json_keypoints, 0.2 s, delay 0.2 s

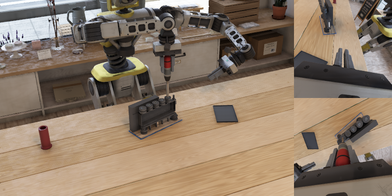R 435 17 1028, -1 0 -100, -26 -97 0, 31. L 366 294 894, -22 -82 -52, -97 26 0, 7. Base. Camera 1830 -756 1752, -79 38 -47, 45 89 -4
{"right": {"points": [435.6, 17.0, 1148.0, 441.6, 41.7, 1028.0, 428.3, -7.5, 1028.0]}, "left": {"points": [392.5, 392.4, 956.6, 353.0, 297.2, 893.8, 379.3, 290.1, 893.8]}, "base": [0.0, 0.0, 0.000]}

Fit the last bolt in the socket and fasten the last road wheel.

{"right": {"points": [434.7, 17.2, 1146.0, 439.3, 36.8, 1026.0, 428.6, -2.8, 1026.1]}, "left": {"points": [392.6, 392.1, 957.1, 352.2, 297.3, 893.9, 379.8, 289.9, 893.9]}, "base": [-0.1, 0.0, 0.000]}
